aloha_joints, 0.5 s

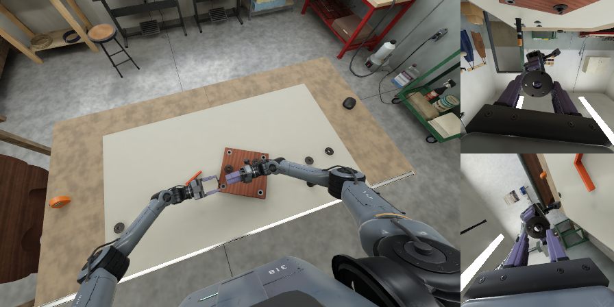R joints 28 35 -77 65 -20 59 -55, 370 -57 235, 0 100 0, -29 0 -96, 37. L joints 24 28 -67 63 -35 52 -3, 371 7 233, 0 -100 0, 98 0 17, 60. Torso joints 676. Base. Camera 213 -17 1023, 35 -11 -93, -30 -95 0
[0.421, 0.489, -1.164, 1.091, -0.610, 0.911, -0.056, 0.63, 0.482, 0.614, -1.348, 1.141, -0.355, 1.027, -0.968, 0.40, 0.676, 0.000, 0.000, 0.000]

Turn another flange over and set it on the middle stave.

[0.421, 0.491, -1.164, 1.092, -0.610, 0.912, -0.056, 0.59, 0.483, 0.596, -1.349, 1.134, -0.352, 1.015, -0.967, 0.40, 0.676, 0.000, 0.000, 0.000]
